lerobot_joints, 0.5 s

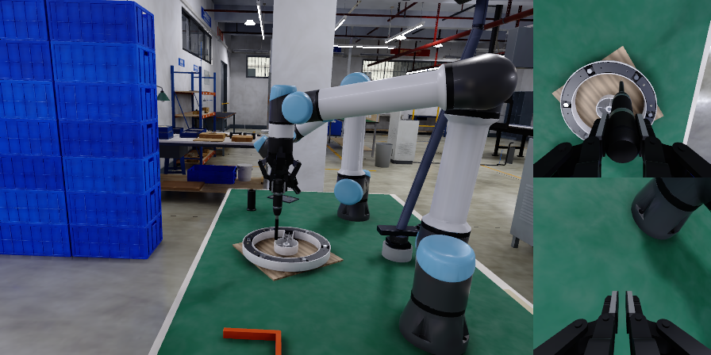R joints -24 1 124 88 103 -47, 336 -458 114, -63 3 -78, -35 88 32, 8. L joints 23 -3 104 101 90 -67, 436 116 278, 1 -1 -100, 100 0 1, 29. Camera 462 1150 542, 1 -97 -23, -100 -2 3
{"right_j1.pos": -23.9, "right_j2.pos": 1.3, "right_j3.pos": 124.2, "right_j4.pos": 88.4, "right_j5.pos": 103.3, "right_j6.pos": -47.2, "right_grip.pos": 9, "left_j1.pos": 22.6, "left_j2.pos": -3.3, "left_j3.pos": 103.5, "left_j4.pos": 100.8, "left_j5.pos": 89.5, "left_j6.pos": -67.1, "left_grip.pos": 34}

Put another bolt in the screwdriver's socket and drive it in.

{"right_j1.pos": -41.0, "right_j2.pos": -2.7, "right_j3.pos": 132.0, "right_j4.pos": 116.9, "right_j5.pos": 103.1, "right_j6.pos": -83.1, "right_grip.pos": 11, "left_j1.pos": 19.8, "left_j2.pos": -2.0, "left_j3.pos": 106.4, "left_j4.pos": 105.1, "left_j5.pos": 89.8, "left_j6.pos": -69.9, "left_grip.pos": 0}
